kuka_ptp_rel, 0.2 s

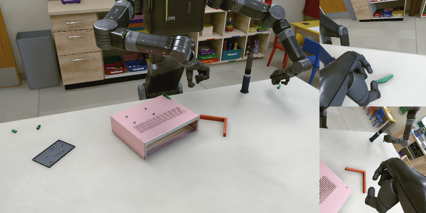R joints 77 34 -85 88 115 -69 -78, 430 -58 243, 8 9 -99, -52 85 4, 8, tips 17 30 106, 18 64 108, 6 43 74, -10 40 66, -21 39 60. L joints 46 67 -89 58 95 -90 -147, 187 600 36, -25 33 -91, 81 59 -1, 9, tips 17 -30 106, 18 -65 107, 7 -44 74, -10 -40 66, -21 -39 60. Torso joints 393. Base. Camera 1395 -541 792, -81 27 -52, 32 95 0

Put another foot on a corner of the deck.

R: PTP_REL {A1 0.14, A2 0.08, A3 0.06, A4 0.13, A5 0.07, A6 -0.09, A7 0.11}
L: PTP_REL {A1 -0.20, A2 -3.38, A3 -4.24, A4 -5.81, A5 2.17, A6 3.39, A7 -2.86}
SET_torso({t1 -1.5})
